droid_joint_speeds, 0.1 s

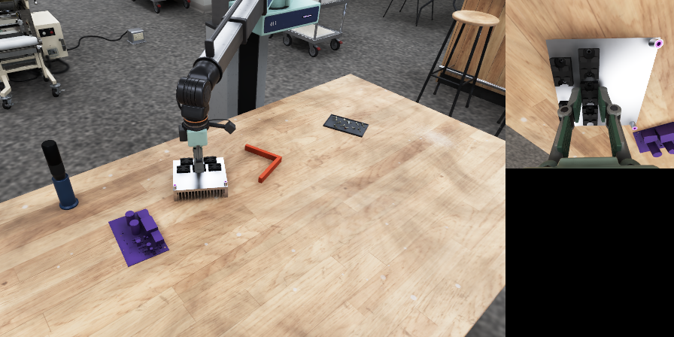R joints 54 82 227 227 1 -82 65, 583 -729 59, 1 1 -100, 87 -49 0, 24. Torso joints 685. Base. Camera 1339 -1187 723, -59 52 -61, 64 77 4

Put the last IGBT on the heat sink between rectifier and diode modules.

[0.00, 0.00, 0.000, 0.000, 0.00, 0.00, 0.00, 0.86, 0.000, 0.000, 0.000, 0.00]
